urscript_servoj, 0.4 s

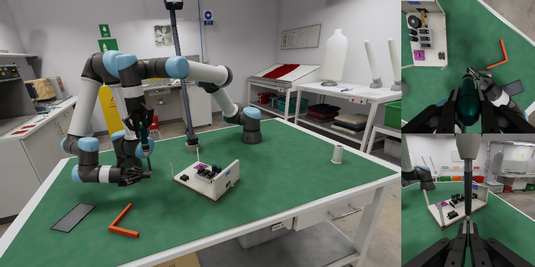R joints -50 5 142 75 41 13, 384 -312 875, 17 97 -19, 99 -17 0, 2. L joints 56 42 35 78 91 89, 387 -289 1084, 3 1 -100, 54 -84 0, 30. Camera 1167 -251 1360, -89 24 -38, 29 95 -8
servoj([-0.8666, 0.0934, 2.4819, 1.3028, 0.7147, 0.2238]) # right
rq_move(250) # right
servoj([0.9740, 0.7357, 0.6161, 1.3590, 1.5968, 1.5495]) # left
rq_move(166) # left

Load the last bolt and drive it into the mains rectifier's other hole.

rq_move(255) # right
servoj([0.9751, 0.7321, 0.6392, 1.3798, 1.5969, 1.5505]) # left
rq_move(196) # left
